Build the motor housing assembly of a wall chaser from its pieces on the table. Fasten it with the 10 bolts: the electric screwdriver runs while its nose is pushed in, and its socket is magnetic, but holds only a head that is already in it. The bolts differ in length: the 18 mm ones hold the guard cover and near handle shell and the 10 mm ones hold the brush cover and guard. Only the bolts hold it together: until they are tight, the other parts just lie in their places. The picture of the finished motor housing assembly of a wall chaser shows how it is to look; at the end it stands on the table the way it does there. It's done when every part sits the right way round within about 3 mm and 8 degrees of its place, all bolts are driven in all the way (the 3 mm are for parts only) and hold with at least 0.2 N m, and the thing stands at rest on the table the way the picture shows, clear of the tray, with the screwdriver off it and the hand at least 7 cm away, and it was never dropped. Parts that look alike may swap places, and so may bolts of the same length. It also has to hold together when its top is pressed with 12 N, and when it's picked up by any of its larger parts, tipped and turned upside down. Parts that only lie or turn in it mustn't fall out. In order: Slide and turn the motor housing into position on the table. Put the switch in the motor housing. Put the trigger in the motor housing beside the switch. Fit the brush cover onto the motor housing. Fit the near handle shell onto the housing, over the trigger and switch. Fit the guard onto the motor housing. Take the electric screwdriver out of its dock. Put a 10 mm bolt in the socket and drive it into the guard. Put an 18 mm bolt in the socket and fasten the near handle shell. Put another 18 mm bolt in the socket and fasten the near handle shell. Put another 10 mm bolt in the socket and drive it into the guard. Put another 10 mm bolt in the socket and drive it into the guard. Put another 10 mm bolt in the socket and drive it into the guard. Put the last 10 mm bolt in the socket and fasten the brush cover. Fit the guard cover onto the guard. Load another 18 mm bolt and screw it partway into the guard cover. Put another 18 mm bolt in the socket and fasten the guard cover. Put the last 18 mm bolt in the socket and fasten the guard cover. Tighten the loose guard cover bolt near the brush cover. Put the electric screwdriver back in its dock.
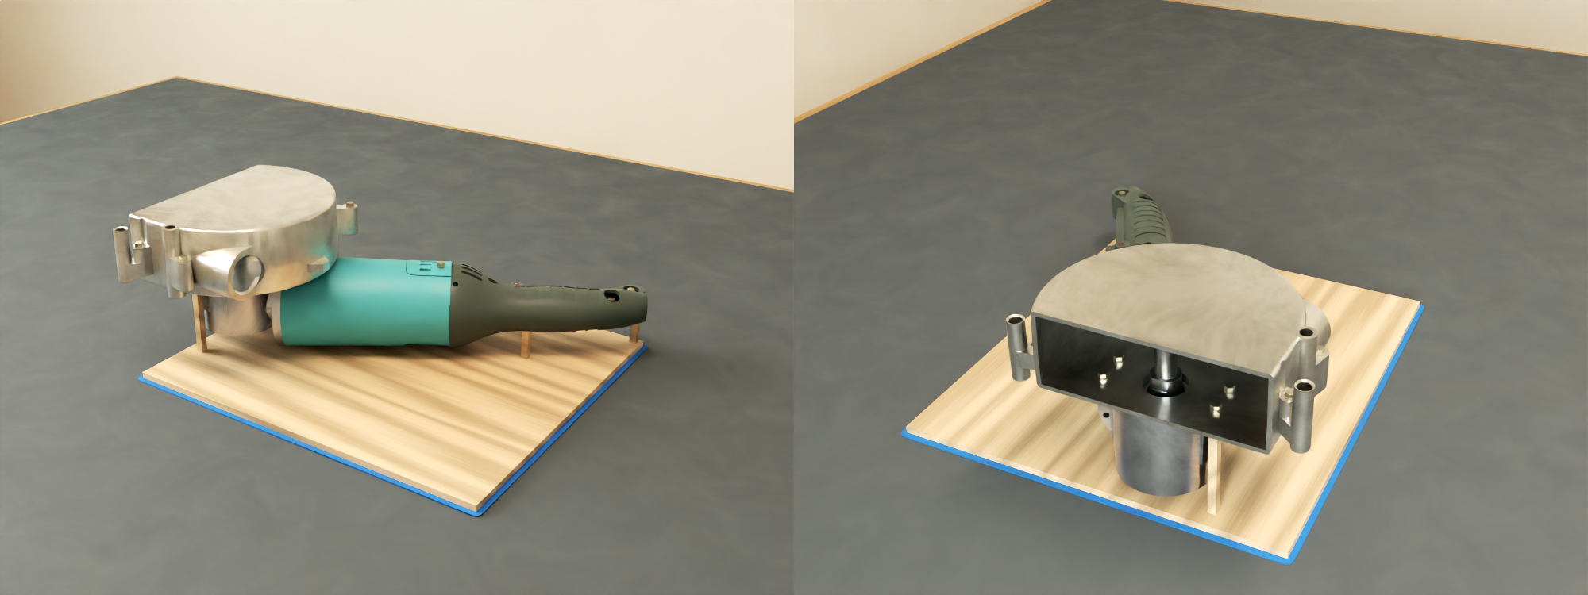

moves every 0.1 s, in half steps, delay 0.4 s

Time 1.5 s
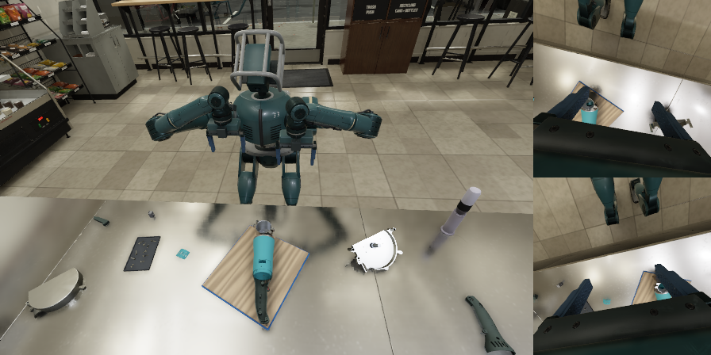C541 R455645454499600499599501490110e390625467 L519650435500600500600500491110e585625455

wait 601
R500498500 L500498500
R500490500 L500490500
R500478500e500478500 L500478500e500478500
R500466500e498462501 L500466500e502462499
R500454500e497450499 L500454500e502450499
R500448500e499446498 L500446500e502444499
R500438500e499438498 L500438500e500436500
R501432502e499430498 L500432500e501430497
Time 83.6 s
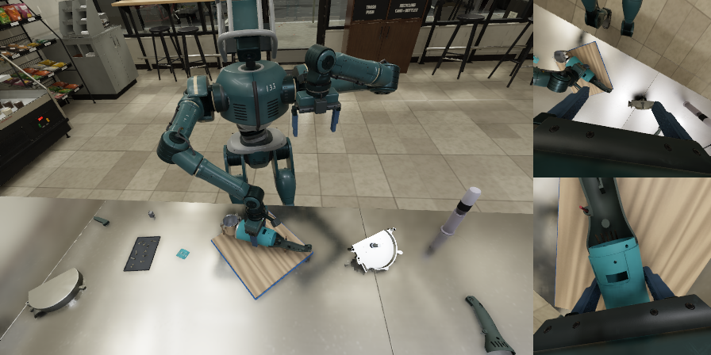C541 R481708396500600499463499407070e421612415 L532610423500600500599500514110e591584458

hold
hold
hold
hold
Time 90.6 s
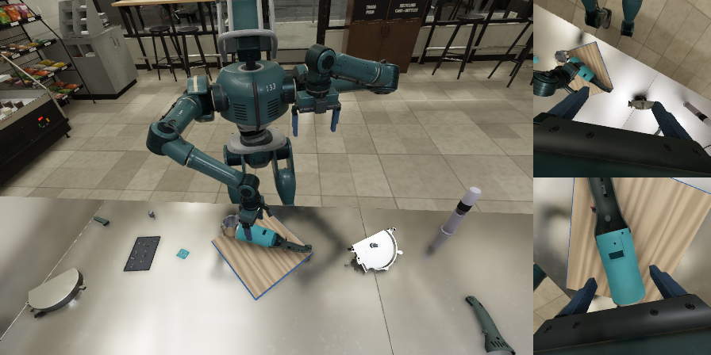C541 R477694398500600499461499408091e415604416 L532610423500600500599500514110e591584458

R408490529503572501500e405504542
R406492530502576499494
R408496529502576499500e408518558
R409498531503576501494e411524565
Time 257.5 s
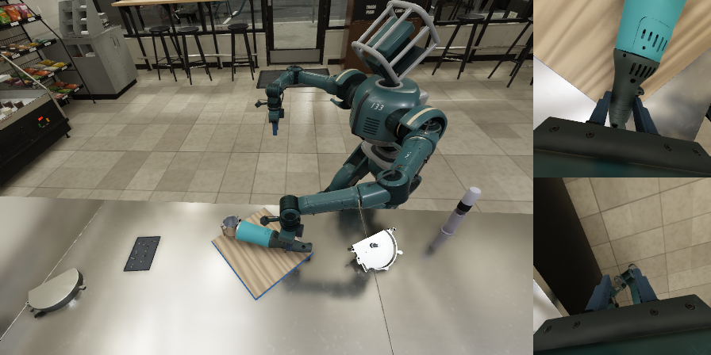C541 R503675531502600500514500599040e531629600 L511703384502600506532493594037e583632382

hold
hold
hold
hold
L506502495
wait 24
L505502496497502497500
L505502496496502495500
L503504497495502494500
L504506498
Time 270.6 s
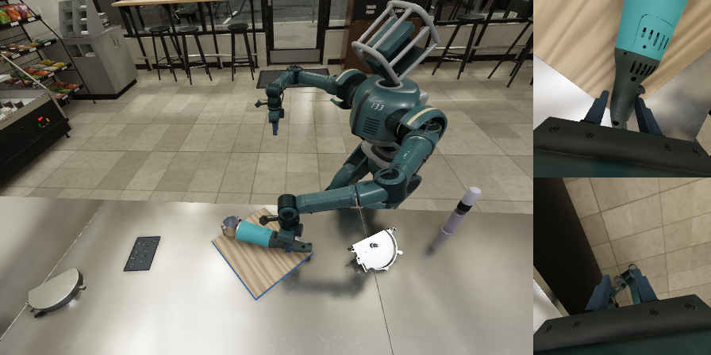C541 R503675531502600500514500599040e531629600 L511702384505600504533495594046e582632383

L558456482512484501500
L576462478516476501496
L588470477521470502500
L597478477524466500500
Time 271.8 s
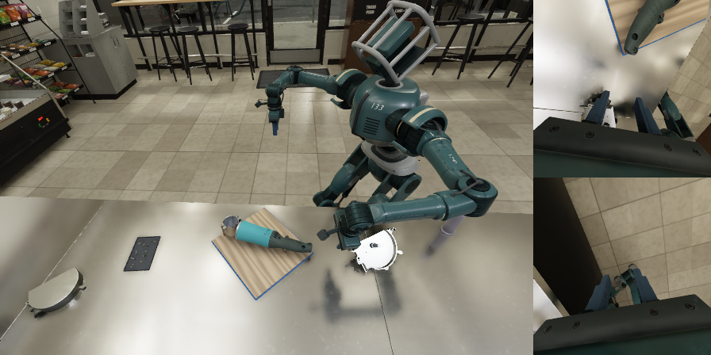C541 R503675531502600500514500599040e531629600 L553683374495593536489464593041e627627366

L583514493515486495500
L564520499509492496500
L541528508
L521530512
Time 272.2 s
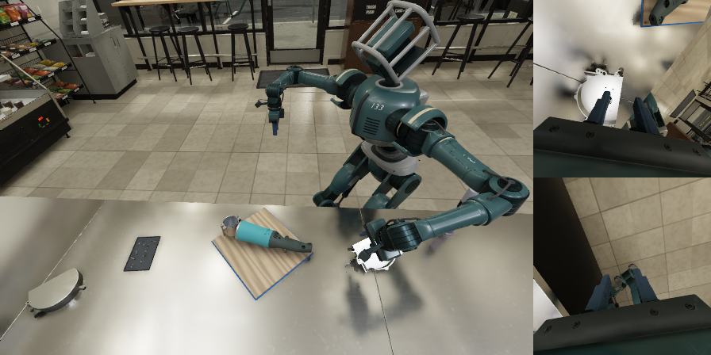C541 R503675531502600500514500599040e531629600 L574683370490585552468448579041e648629367

L508530514500500500500
L501524513
L500516509
L500508504
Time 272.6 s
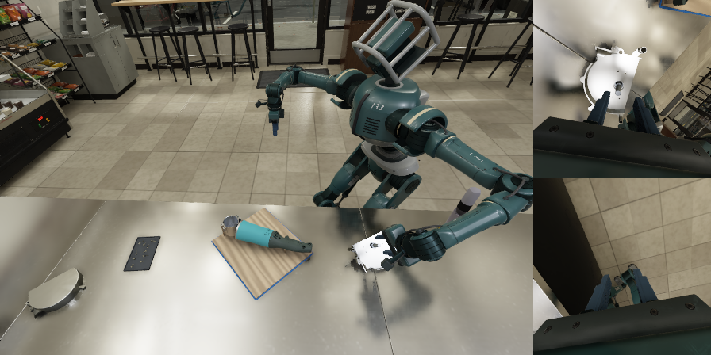C541 R503675531502600500514500599040e531629600 L586688371488582556463444574041e659630371

L499504503
hold
hold
hold
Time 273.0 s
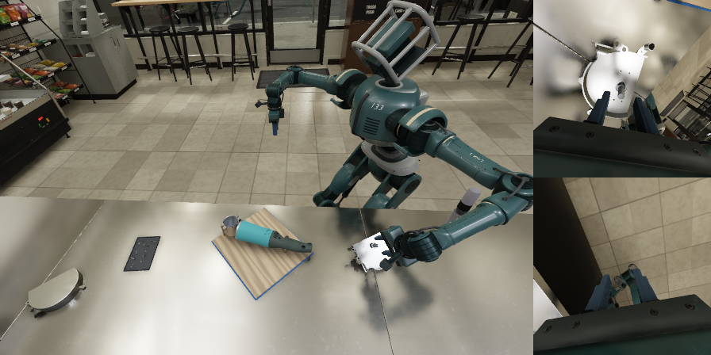C541 R503675531502600500514500599040e531629600 L587692373488582556463444574041e660630371

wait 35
L500506504
L498514510
L498524514
L497530517
L499530516
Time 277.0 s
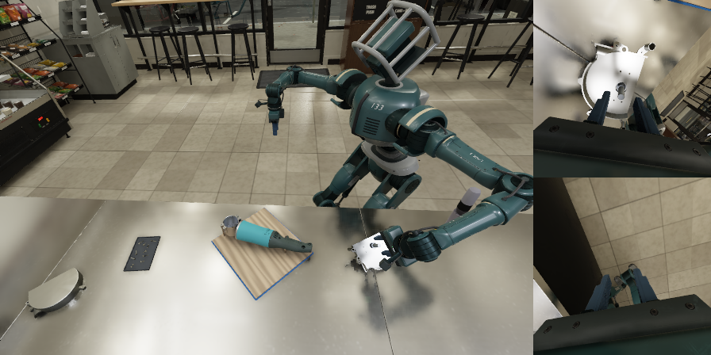C541 R503675531502600500514500599040e531629600 L586692374488582556463444574041e660630371

L500524513
L500514509
L501508506
L499504503
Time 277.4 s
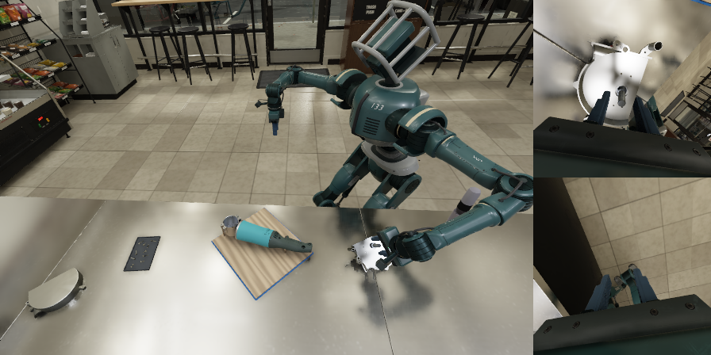C541 R503675531502600500514500599040e531629600 L586698377488582556463444574041e660630371

hold
hold
L500500500500500500460
hold
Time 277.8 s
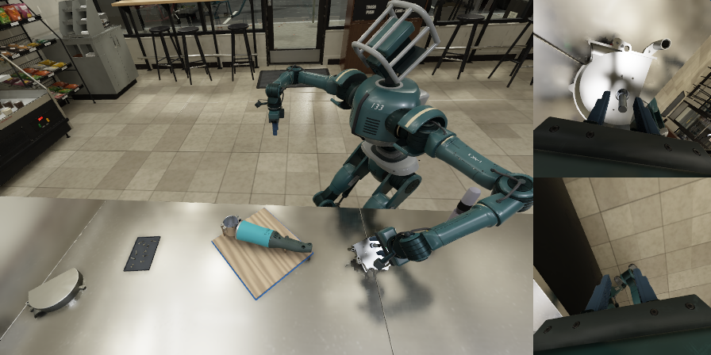C541 R503675531501600500514500599040e531629600 L586701379488582556463444574041e659630371

hold
hold
hold
hold
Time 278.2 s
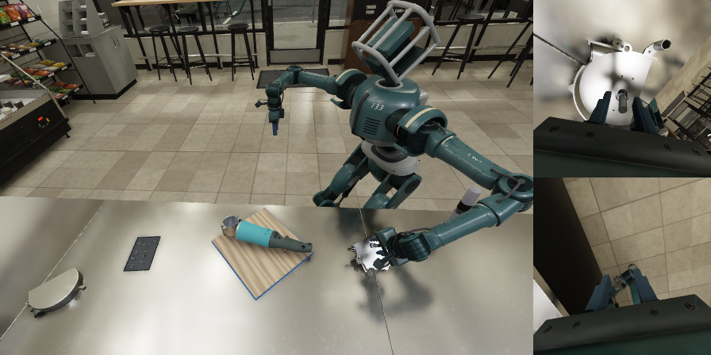C541 R503675531502600500514500599040e531629600 L586701379488582556463444574033e659630370

hold
hold
hold
hold
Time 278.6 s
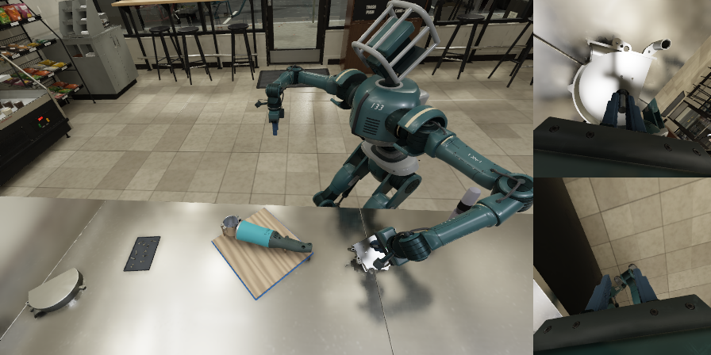C541 R503675531502600500514500599040e531629600 L586701379488582556463444574013e659630370

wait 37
L500498500
L500492500
L500484500
L500470500
L498458501
L497448503
L492438506498502501500
L485430511495504503500
L474426521490506502500
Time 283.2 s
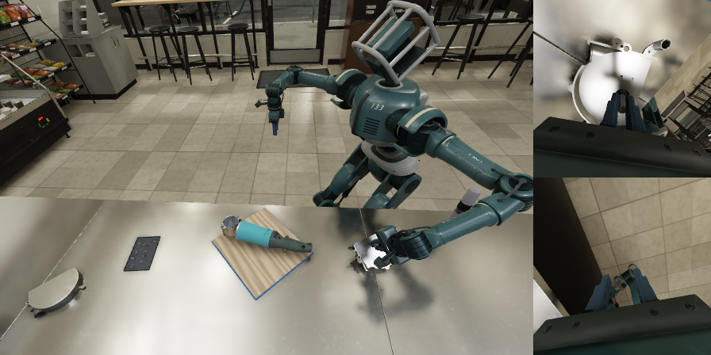C541 R503675531502600500514500599040e531629600 L586698378488582556462444574013e660630371

L460428532484510503500
L446434540480514505500
L436442552478516504500
L431452560478516504500e423484480
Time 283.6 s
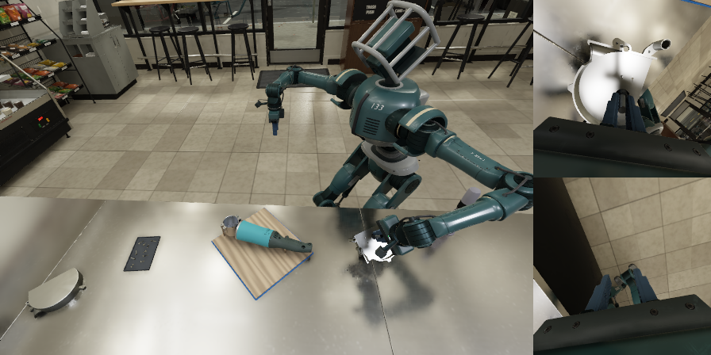C541 R503675531502600500514500599040e531629600 L584686380489583554464446576013e662630371

L427464566478518504500
L423472568478518504500e399472487
Re500508500 L422480569477518502500
L419482568477518502500e381464504
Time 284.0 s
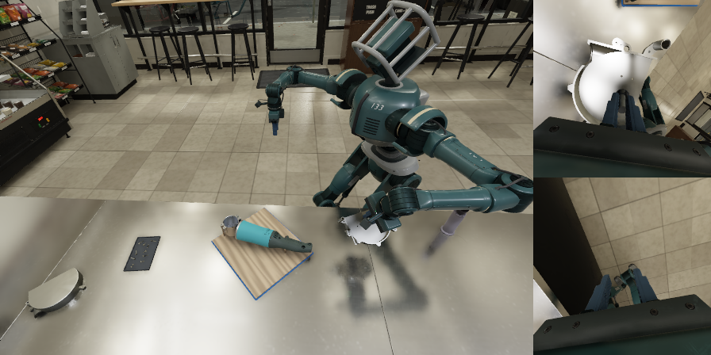C541 R503675531501600500514500599040e531629600 L574672388491590543472457586013e653629369

L418488566478516499500
L417486564478516499500
L422494564478518499500
L426492560480516500500e394470547
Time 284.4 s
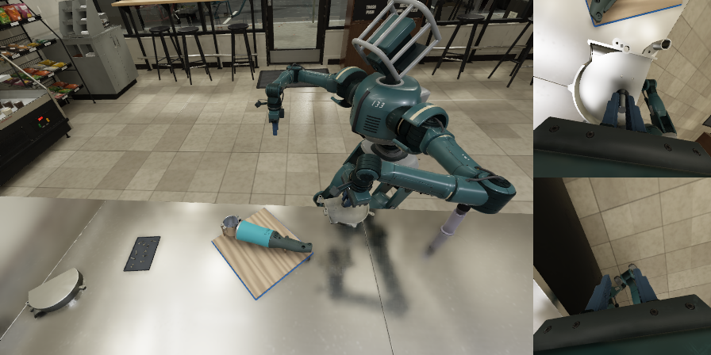C541 R503675531501600500514500599040e531628600 L558666402494596527485472595013e632624365

L437494551482514499500
L454494539487510500500
L470496527491506500500
L484498514496504500500
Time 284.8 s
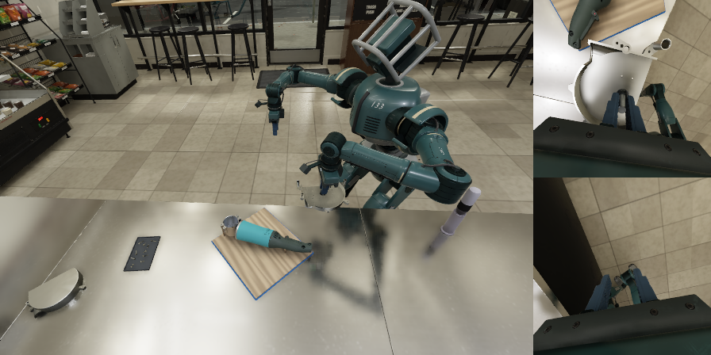C541 R503675531501600500514500599040e531629600 L541665416498599511497489599013e606618371

hold
hold
hold
hold
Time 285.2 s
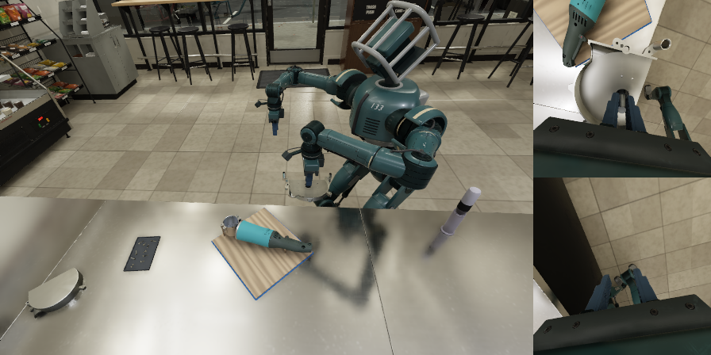C541 R503675531501600500514500599040e530630600 L530664424500600501504499600013e591613379

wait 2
B502498504
B506493511
B511488520
B516484527
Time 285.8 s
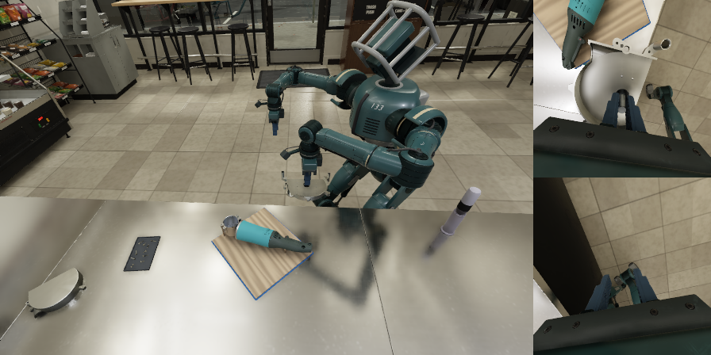C541 R503675531502600500514500599040e530630600 L529664425500600501506499600013e590613380

B520480534
B523476541
B526472547
B530469553
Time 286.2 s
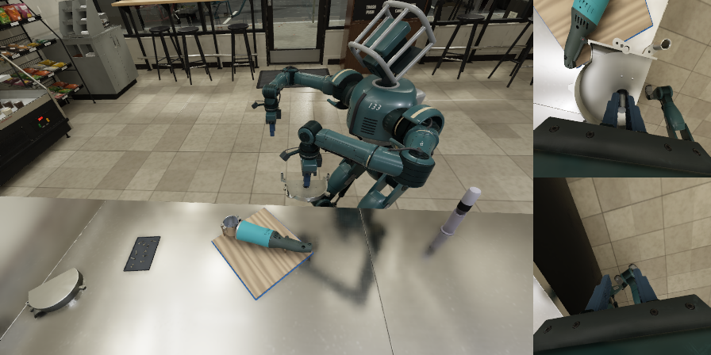C541 R498675529501600500510500599040e525630599 L528664423500600501501499600013e590613380

B533467557
L498498501 B535466560
B536464562
B537463564
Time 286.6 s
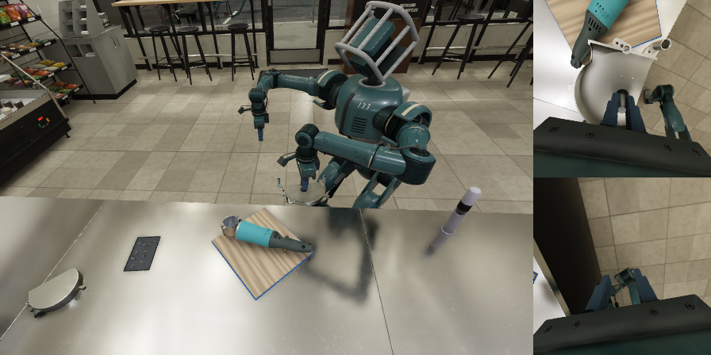C541 R482675519501600500498500600040e502630592 L526664418499600501489499599013e592613383

B537464564
B537464563
B535466560
B533467558
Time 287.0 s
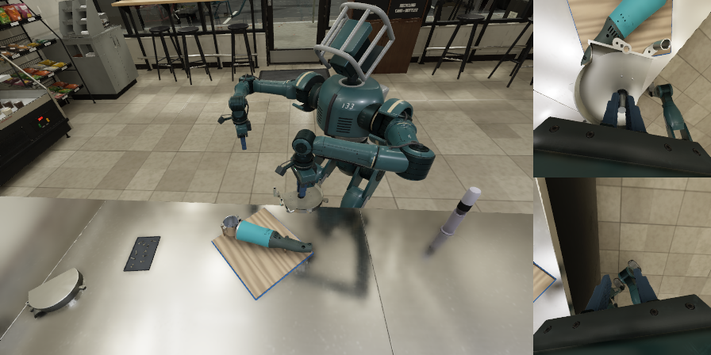C541 R462675501502600500480500598040e468630577 L522664410499600501472499596013e594613387

B530469554
B527472548
B525475543
B521479537
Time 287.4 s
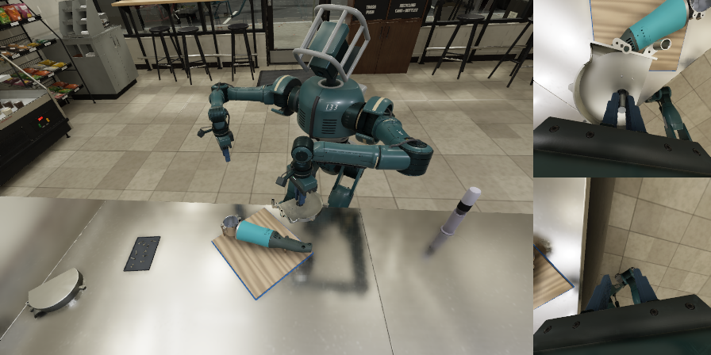C541 R444675479502600501462500593040e437630555 L520664401499600500455499589013e595613391

B517483530
B512487522
B507492513
hold
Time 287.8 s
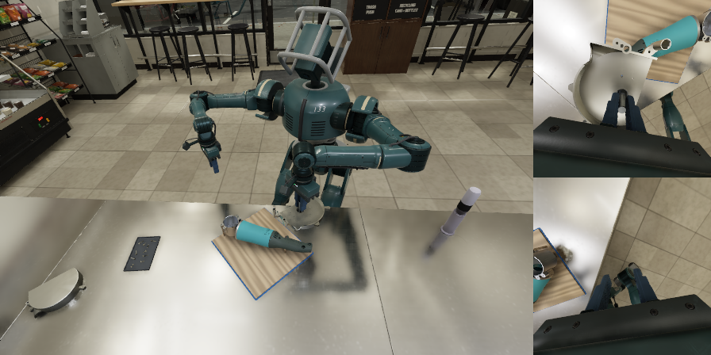C541 R434675461501600501450500587040e415630534 L520664394499600500443499582013e596613395

hold
hold
hold
hold
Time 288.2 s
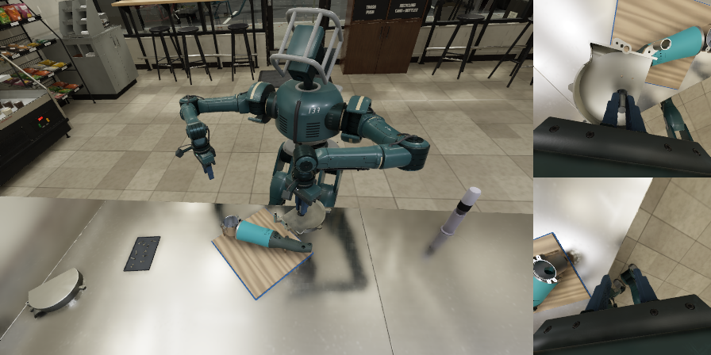C541 R431675453501600501445500584040e406630523 L520664391499600500438499579013e596613397

hold
hold
hold
hold
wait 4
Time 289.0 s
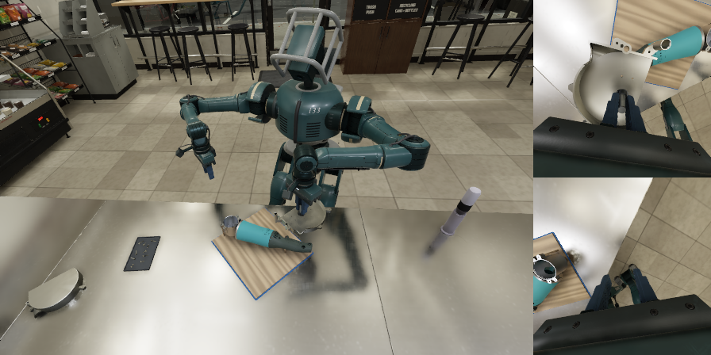C541 R431675453501600501445500584040e406630523 L521664391499600500438499579013e596613397

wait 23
L498496501
L490496502
L478494506
L457492511
L438490518
L418488522
L406488525
L400488526497498499500
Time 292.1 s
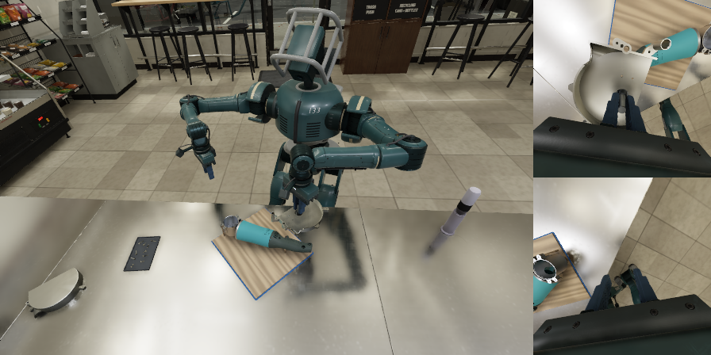C541 R431675453501600501445500584040e406630523 L518664392499600500438499579013e594613396

L400488526
L398490527
L399496529
L401502528
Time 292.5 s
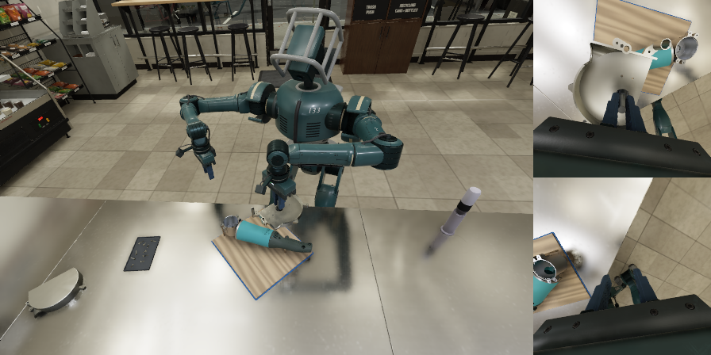C541 R431675453501600501445500584040e406630523 L500662396500600500438500579013e577612397

L400508526
L409518522
L419530520
L438536513497498499500
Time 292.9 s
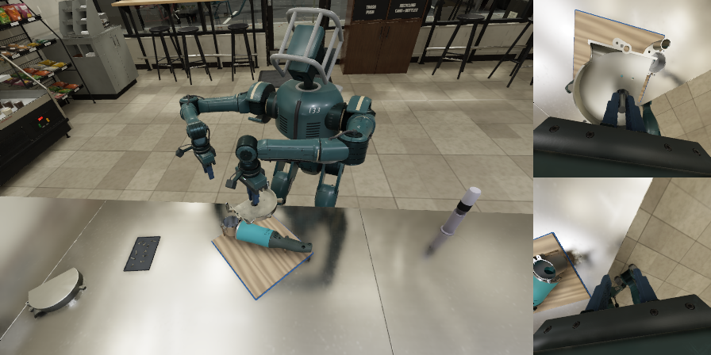C541 R431675453501600501445500584040e406630523 L478661402500600500437500578013e556611403

L457540507
L475544503498500501500
L489544501
L497540499
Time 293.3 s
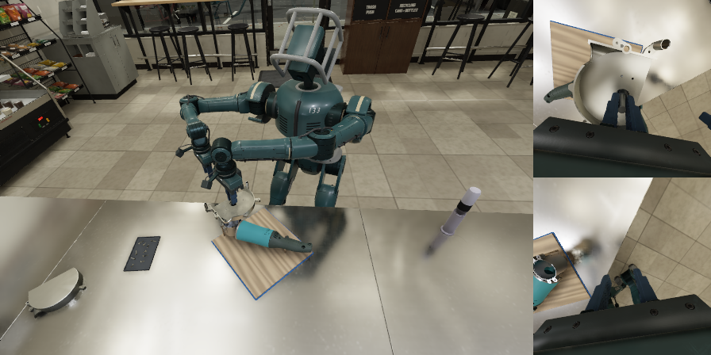C541 R431675454501600501445500584040e406630523 L460666407500600500437500578013e536615414

L498536501
L499528503
L501520502
L502512499
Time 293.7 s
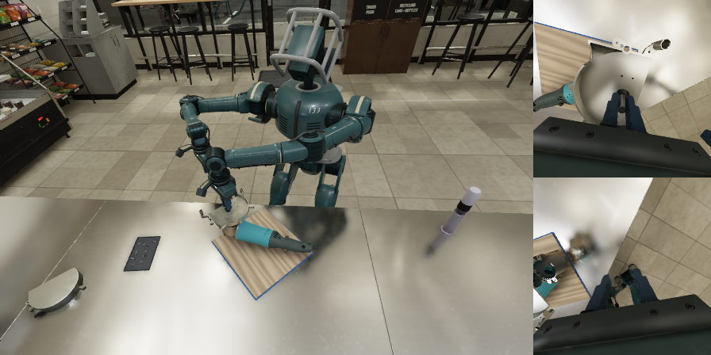C541 R431675453501600501445500584040e406630523 L455676407500600499437501578013e529620419

L502506499
L500502500
hold
hold
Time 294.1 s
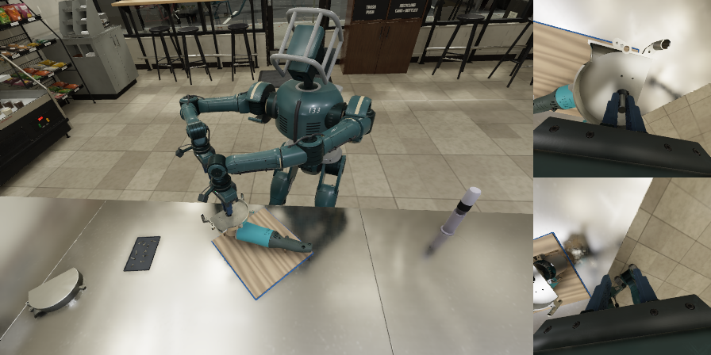C541 R431675453501600501445500584040e406630523 L455682407500600499437501578013e529624419

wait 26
L500498500
L500502500
L501504502
L501508502
L502508499
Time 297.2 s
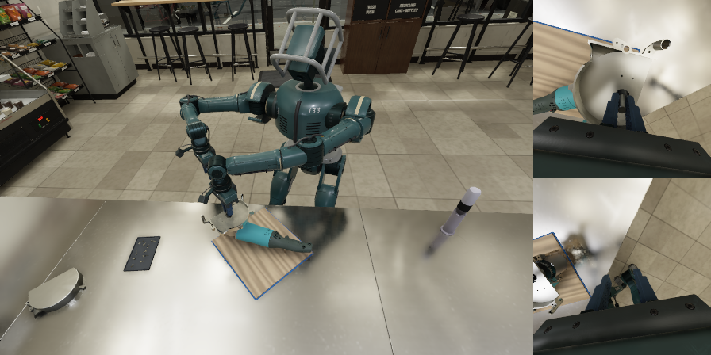C541 R431675454501600501445500584040e406630523 L455683407500600499437501578013e529625419

L502508499
L500504500
hold
L500498500
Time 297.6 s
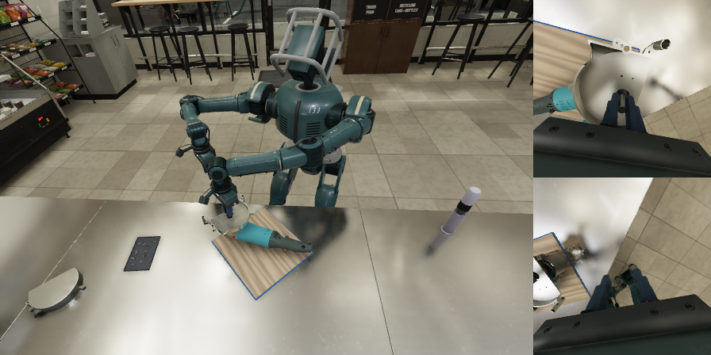C541 R431675454501600501445500584040e406630523 L455685408500600499437501578013e529625419

hold
hold
hold
hold
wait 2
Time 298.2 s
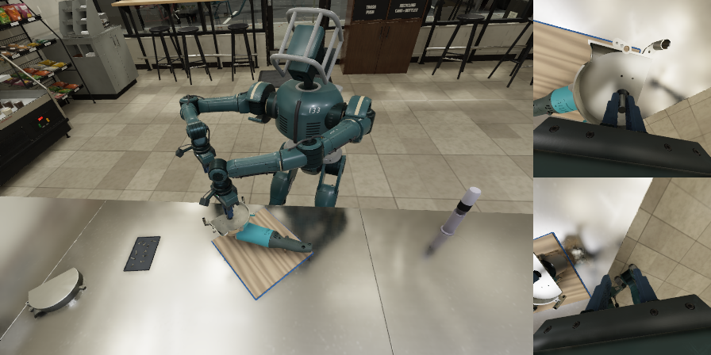C541 R431675454501600501445500584040e406630523 L455686407500600499437501578013e529626419

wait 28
L500498500
L501500502
L501504502
L500506500
L500506500
L501506502
L501508502
L500508500
L500508500
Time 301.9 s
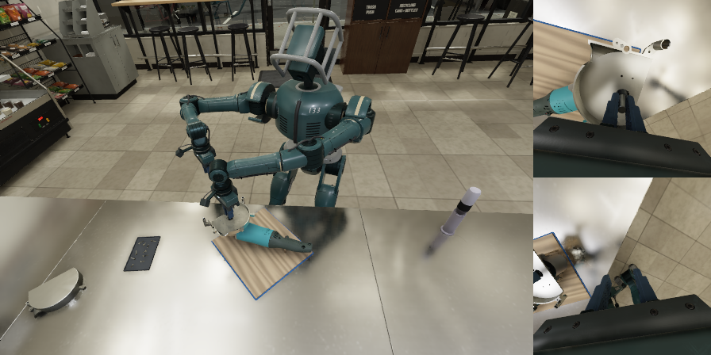C541 R431675454501600501445500584040e406630523 L455687407500600499437501578013e529627419

L500506500
L500506500
L500508500
L500508500
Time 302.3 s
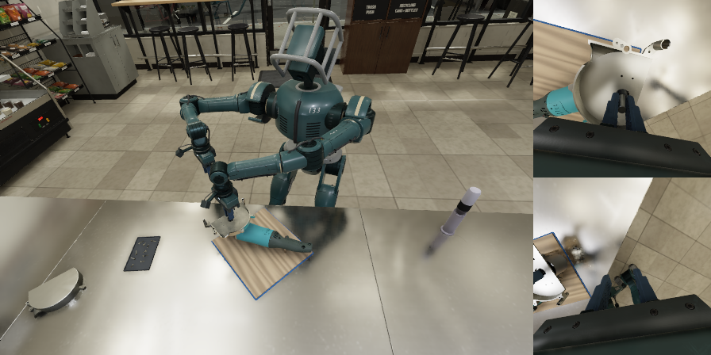C541 R431675453501600501445500584040e406630523 L455689408500600499437501578013e529628419

L500504500
L500496500
hold
hold
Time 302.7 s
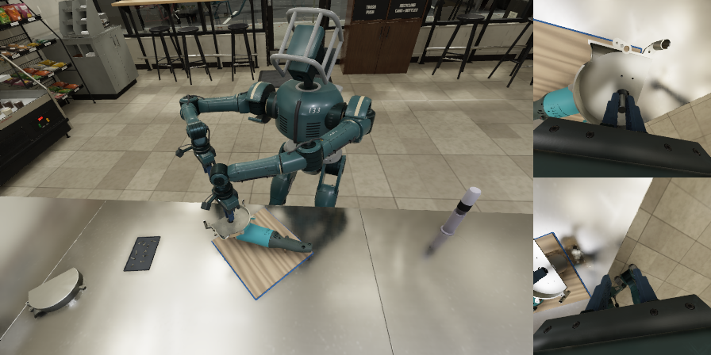C541 R431675454501600501445500584040e406630523 L455691407500600499437501578013e529629419

hold
hold
hold
hold
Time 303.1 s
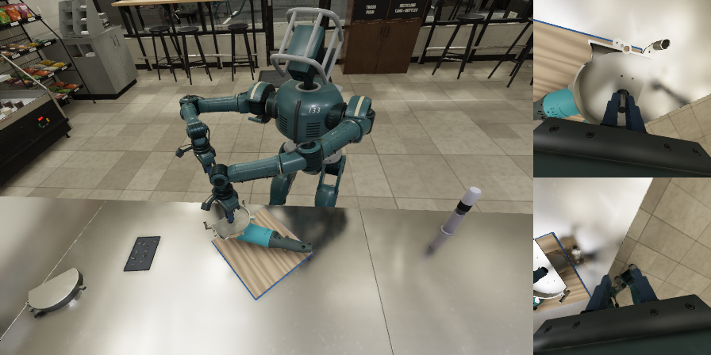C541 R431675453501600501445500584040e406630523 L455691407500600499437501578013e529629419

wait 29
L500498500
L498500501
L498502501
L500504500
hold
hold
hold
hold
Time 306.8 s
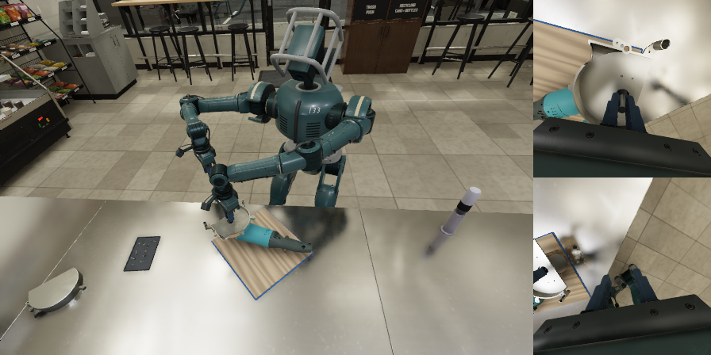C541 R431675454501600501445500584040e406630523 L455691407501600499437501578013e528629419

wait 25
L498504501500500500517
hold
hold
hold
hold
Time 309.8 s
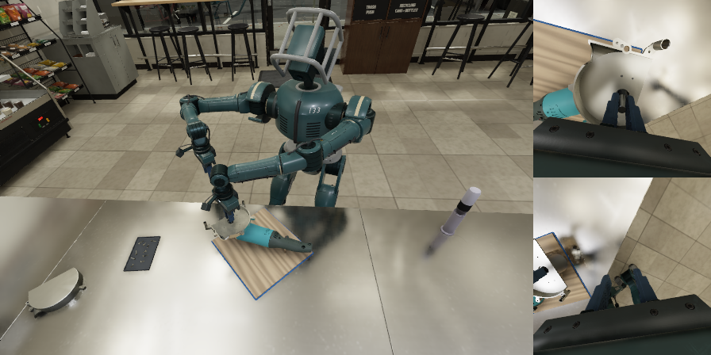C541 R431675454501600501445500584040e406630523 L455692407500600499437501578013e529630419

hold
hold
hold
hold
hold
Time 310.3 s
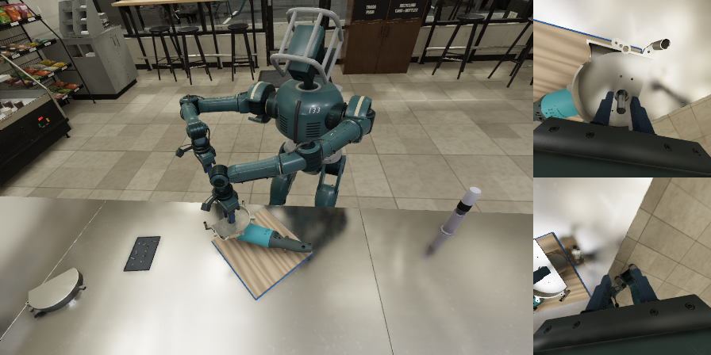C541 R431675454501600501445500584040e406630523 L455692407500600499437501578030e528630419

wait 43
L500498500
L500494500
L500484500
L502472499
L503462501
L505454502
L512450501
L528444498
